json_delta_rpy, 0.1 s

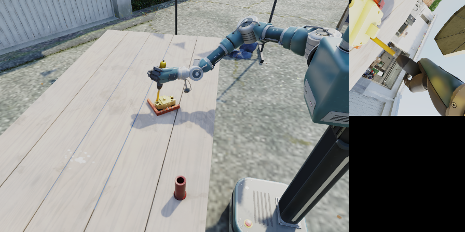R 734 -230 938, 94 -35 3, 35 94 6, 0, tips 12 46 121, 17 53 124, 6 40 73, -10 40 71, -24 38 68. Base. Camera 422 677 1538, 15 -71 -69, -98 -20 -1

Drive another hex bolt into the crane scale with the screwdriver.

{"arm": {"position": {"x": -0.3, "y": -0.4, "z": 0.2}, "rotation": {"roll": 0.1, "pitch": -0.2, "yaw": 0.0}}}
